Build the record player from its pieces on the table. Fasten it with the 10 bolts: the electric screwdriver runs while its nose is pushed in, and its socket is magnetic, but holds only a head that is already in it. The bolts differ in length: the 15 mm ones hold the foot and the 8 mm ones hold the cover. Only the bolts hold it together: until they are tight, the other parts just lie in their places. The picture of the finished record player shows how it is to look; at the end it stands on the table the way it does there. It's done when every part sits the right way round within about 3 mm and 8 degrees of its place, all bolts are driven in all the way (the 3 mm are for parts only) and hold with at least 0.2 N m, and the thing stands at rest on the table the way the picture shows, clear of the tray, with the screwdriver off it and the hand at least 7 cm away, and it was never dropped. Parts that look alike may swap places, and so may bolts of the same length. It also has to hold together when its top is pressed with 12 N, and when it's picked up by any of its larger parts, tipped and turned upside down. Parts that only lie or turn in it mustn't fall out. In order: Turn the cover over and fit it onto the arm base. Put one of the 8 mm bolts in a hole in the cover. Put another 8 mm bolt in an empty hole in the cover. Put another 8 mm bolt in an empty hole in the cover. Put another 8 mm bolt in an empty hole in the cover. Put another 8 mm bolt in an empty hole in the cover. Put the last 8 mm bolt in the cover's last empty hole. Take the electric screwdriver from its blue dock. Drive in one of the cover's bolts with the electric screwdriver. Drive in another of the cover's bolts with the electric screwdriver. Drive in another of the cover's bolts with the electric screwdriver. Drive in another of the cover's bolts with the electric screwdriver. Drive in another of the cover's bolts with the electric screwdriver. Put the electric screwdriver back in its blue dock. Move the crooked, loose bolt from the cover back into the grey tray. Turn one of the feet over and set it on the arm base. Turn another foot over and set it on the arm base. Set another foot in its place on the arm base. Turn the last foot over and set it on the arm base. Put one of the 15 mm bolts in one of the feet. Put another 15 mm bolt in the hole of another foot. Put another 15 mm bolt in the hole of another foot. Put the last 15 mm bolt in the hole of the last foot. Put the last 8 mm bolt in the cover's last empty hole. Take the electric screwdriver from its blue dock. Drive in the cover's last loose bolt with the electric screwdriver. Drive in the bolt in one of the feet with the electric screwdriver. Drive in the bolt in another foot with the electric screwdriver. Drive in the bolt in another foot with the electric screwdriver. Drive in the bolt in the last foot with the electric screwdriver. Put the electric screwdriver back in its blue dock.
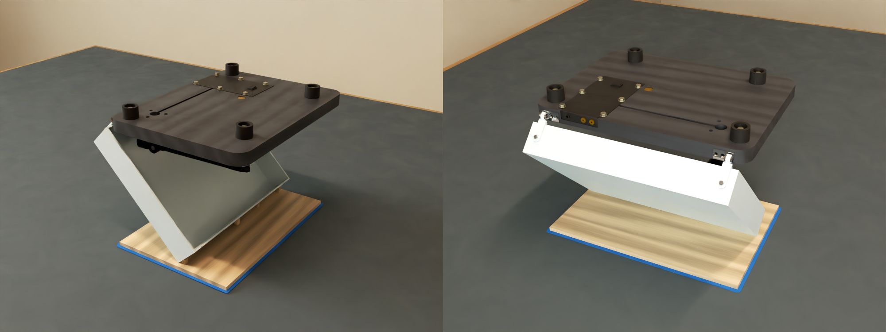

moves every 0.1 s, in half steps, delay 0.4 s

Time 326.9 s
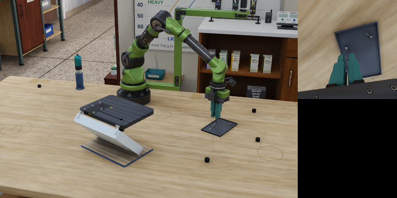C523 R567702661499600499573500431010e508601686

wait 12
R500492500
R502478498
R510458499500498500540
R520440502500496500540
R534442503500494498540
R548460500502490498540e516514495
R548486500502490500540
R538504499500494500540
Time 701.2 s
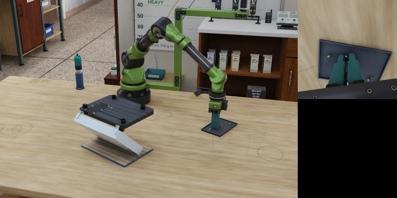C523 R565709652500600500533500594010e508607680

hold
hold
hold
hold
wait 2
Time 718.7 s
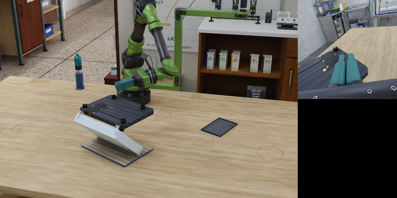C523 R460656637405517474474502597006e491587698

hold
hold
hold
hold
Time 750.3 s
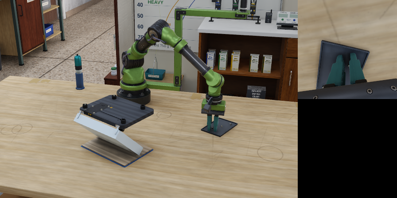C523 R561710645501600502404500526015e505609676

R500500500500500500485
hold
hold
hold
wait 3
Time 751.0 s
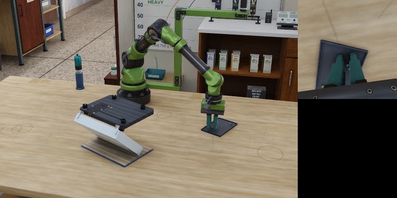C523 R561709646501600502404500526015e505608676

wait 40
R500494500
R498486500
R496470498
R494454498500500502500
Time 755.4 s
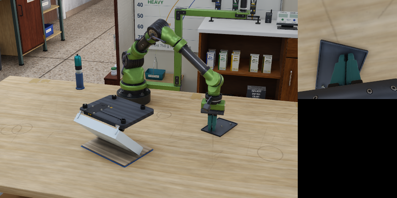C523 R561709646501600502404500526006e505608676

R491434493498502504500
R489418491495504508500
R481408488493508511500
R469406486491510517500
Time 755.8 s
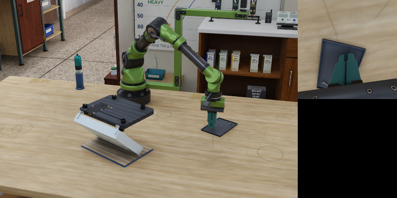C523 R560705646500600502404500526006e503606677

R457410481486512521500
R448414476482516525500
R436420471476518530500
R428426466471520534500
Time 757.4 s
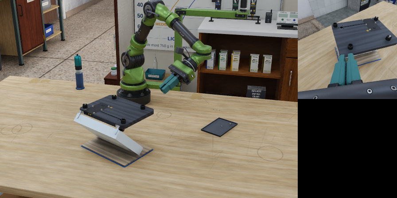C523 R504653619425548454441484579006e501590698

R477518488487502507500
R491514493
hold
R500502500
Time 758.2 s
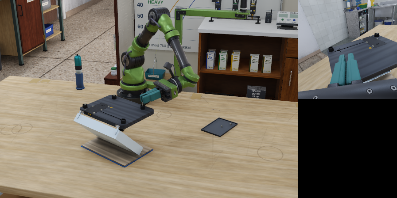C523 R487659611416516448447498585006e506597690

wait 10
R500502500
R500504500
R500506500
R500508500
R500508500
hold
hold
hold
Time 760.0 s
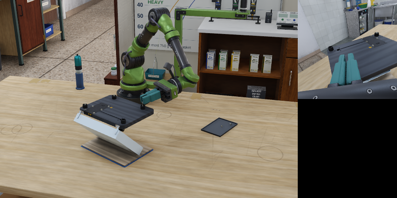C523 R487659611416517448447498585006e506597690

hold
R500500500
R500502500
R502506500
R502506500
hold
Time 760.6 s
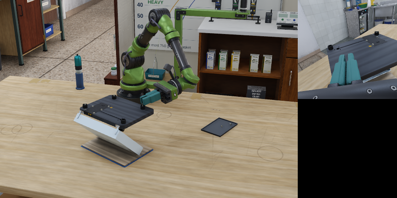C523 R487660611416517448447498585006e506598689

hold
hold
hold
R500500500500500500514
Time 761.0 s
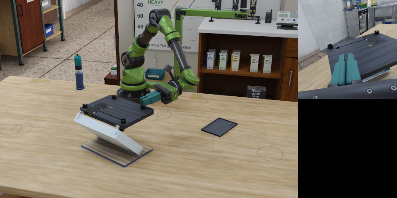C523 R488661611416516448447498585006e506598689

R500500500500500500508
hold
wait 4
R502496502
R504486504
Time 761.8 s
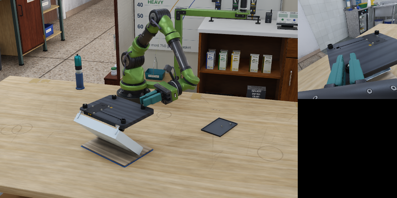C523 R488661611416517448447498585014e506598689

R508480505
R512480505e492492503
R510484505
hold
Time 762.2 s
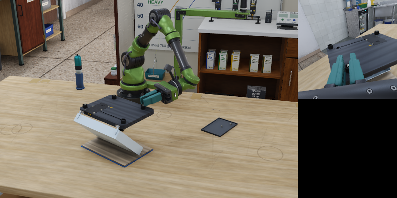C523 R488661612416517448447498585014e506598689

hold
hold
hold
hold
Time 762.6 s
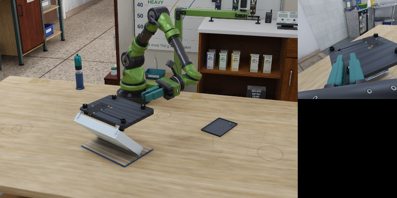C523 R490657613416517448447498585014e505596690

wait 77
R506494504504500500500
R513486509508502499496
R531480516519502493500
R546476526531500488500e481482515
R563478537543500485506
R575484544554498482500
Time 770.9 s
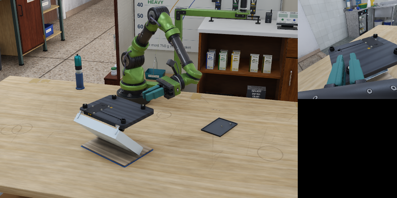C523 R491656613416518449448496585014e505596691

R588494551558494479500
R596502558558492477500e504504494
R598510558556490476500
R596514558554488474500
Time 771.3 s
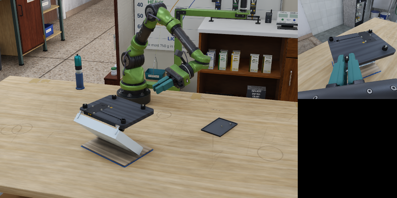C523 R502651620418538456447479582010e502593694

R598518560552484472500
R598524560551482470500
R598530560549482468500
R596536558545480467500
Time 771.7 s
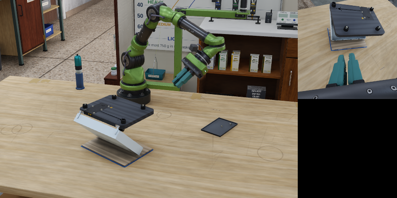C523 R523652632430566474436458564010e504593694

R592542553541478465500
R590546551539478463500
R588552549535480463500e505530464
R585562545531480464500
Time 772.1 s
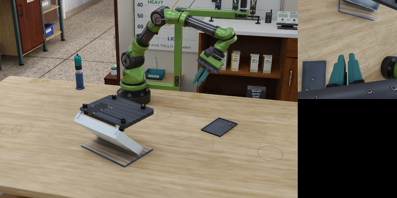C523 R544657645450586494419455538010e508597692

R579572538527480464500
R572578534525482466500
R558586529518486471500
R546592526514490477500
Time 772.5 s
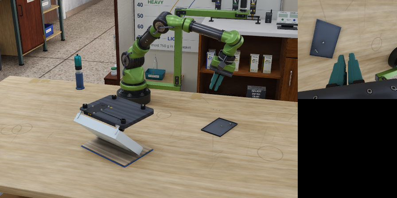C523 R564667656474595514405472513010e511603686

R532588521509492485500
R521580514505496490500
R513562507
R506540500500500498500
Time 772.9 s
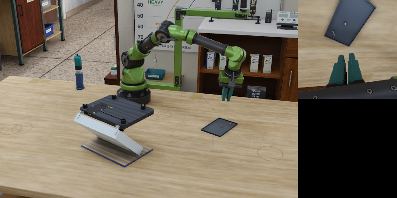C523 R578684664493596528400493497010e512611679

R502520498
hold
hold
hold
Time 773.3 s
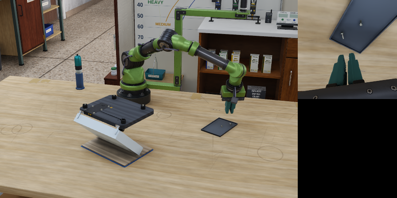C523 R582699666497595531400499494010e515619674

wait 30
R500502496
R501508490
R502518480500502500500
R504526470
R502528470500502500500
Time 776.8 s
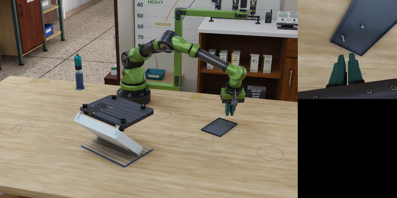C523 R582701666498595531400500494010e515620674

R502526480
R501520490
R500512496
hold
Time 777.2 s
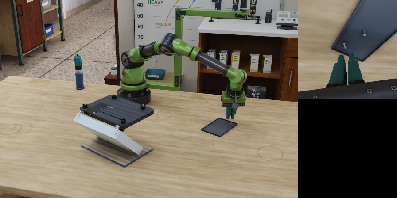C523 R583704662498595531400500495010e516623672

hold
R500500500500500500490
hold
hold
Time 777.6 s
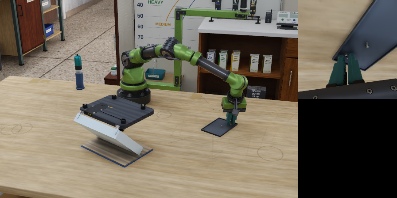C523 R583708659498595531400500495010e517627671

hold
hold
hold
hold
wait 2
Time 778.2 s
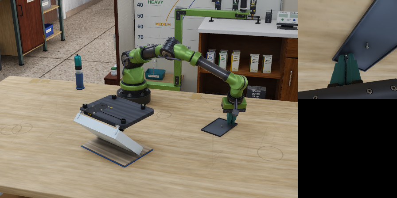C523 R583708659498595531400500495006e517627671

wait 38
R498496500
R496490500
R492486501
R482488503
R478498504
R484508505
R490514503
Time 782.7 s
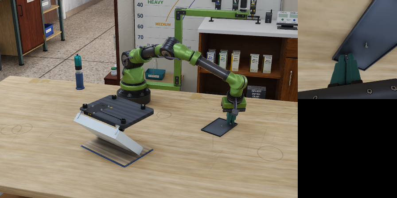C523 R583707659498595531400500495006e517626671

R494514502
R498508502
hold
R500502500500500500514
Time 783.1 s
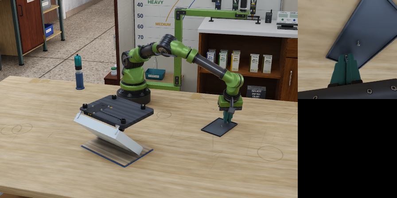C523 R579707660498595531400500495006e514623670

R500502500500500500509
hold
hold
hold
hold
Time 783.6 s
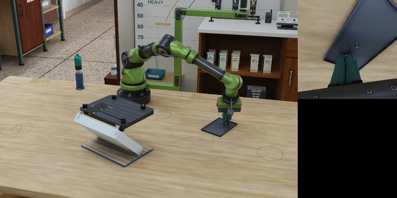C523 R578708660498595531400500495006e513623670

hold
hold
R500500500
hold
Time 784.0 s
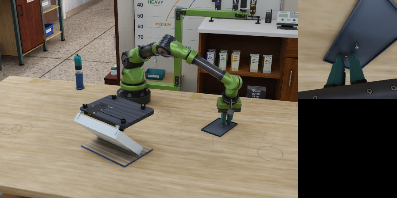C523 R578709660498595531400500495015e513624670

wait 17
R500500494496500500500
R501500486490500499500
R502502480476498498500
R500502476462496497500
R500502480464498497500
R501504486474498498500
R500502494486498499500
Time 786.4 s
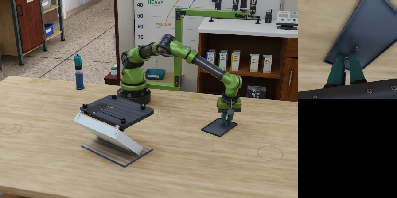C523 R578709659499596528400500495015e513623670

R500500498494500500500
hold
hold
hold
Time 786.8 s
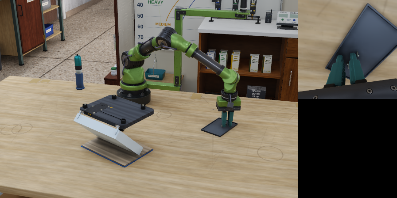C523 R578709655500600504400500493015e513616675

R500500500500500500485
hold
hold
hold
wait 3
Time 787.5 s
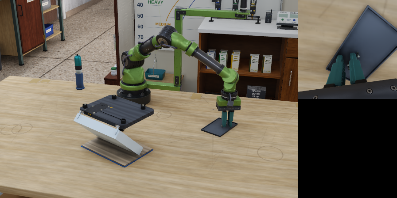C523 R578709654500600501400500493015e513615676

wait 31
R500498500
R500490500
R498476498
R494454496500502502500
R491434493500502504500
R483414489498506506500
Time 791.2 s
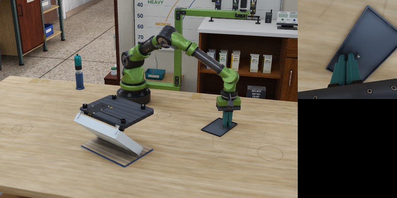C523 R578709654500600502400500493006e513615676

R475402482497510510500
R464402475495514516500
R454410470492518519500
R443416461488522523500
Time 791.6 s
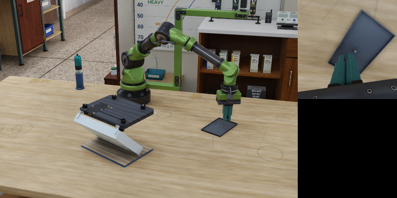C523 R577700654499600501400499494006e511611678

R433422455486524527500
R426428452484526529500
R418438449482528529500
R414448445480528528500
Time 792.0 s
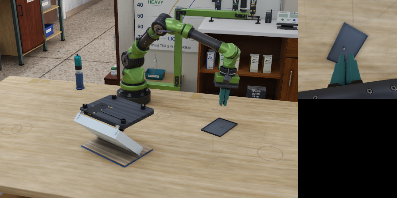C523 R570679648489599498401489505006e509603684

R411456439478528528500
R407464436476528528500
R405470436472528528500
R403474434470526530500
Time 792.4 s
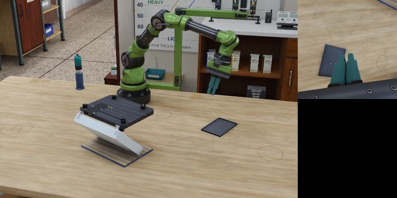C523 R554664638469595490407472526006e508600688

R403478434470524528500
R405482434468524528500
R407486434466522527500
R407488436466520525500
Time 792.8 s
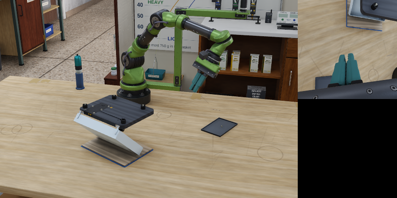C523 R534655625448584483422462550006e508600688

R405492436464518525500e486514475
R405498436462518525500
R407504436460516525500
R407506438460512525500
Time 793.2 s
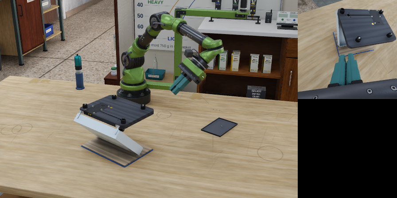C523 R513651611428566476442462572006e507601685

R410510441460510523500
R418520445462508521500
R430526452469506518500
R449528466477504512500
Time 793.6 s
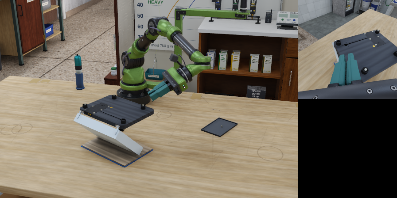C523 R493651597415544472459476588006e505605679

R466526477485502507500
R483518489494500504500
R494512496
R500506498500500500500
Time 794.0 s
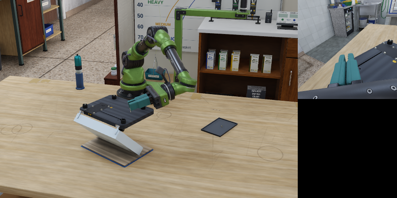C523 R475654585407521469467495594006e503613671

hold
hold
hold
hold
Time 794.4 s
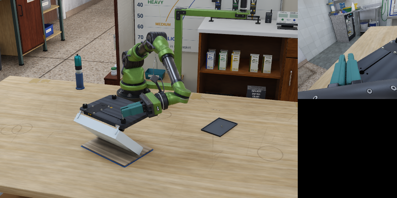C523 R470659582406516468468500595006e503617668

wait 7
R502502500
R502506500
R502510500
R500508500
hold
hold
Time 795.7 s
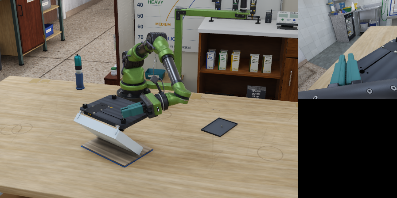C523 R470659582406516469468500595006e503618668

hold
hold
hold
R498504500
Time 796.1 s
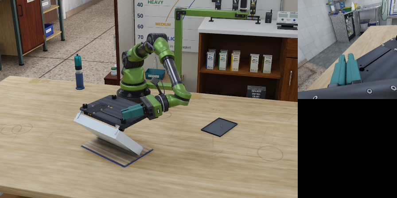C523 R470660582406516469468500595006e503619667

R498506500
R498506500
R500502500
hold
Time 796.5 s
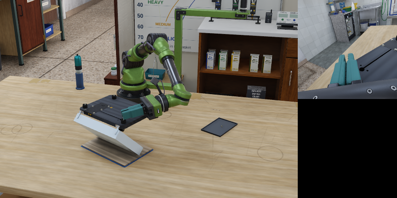C523 R470660582406516469468500595006e503618667

hold
hold
R500500500500500500514
R500500500500500500508
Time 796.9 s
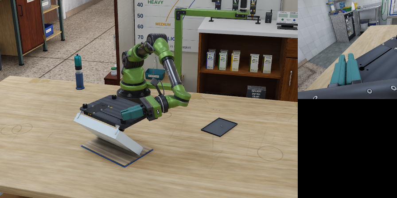C523 R470661582406516469468500595006e503619667

hold
hold
R502496500
R504490500
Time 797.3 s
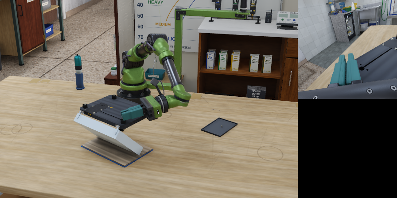C523 R470661582406516469468500595006e503619667

R508484503
R510480503
R512482503
hold
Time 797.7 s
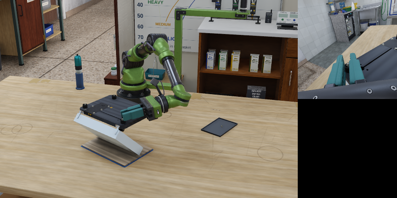C523 R470661582406516469468500595014e503619667

R502498502
hold
hold
hold
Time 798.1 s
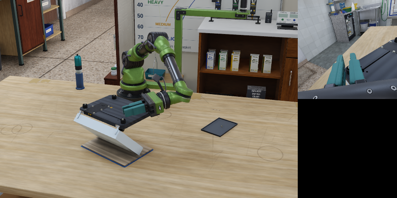C523 R472657582406516468468500595014e504617668

hold
hold
hold
hold
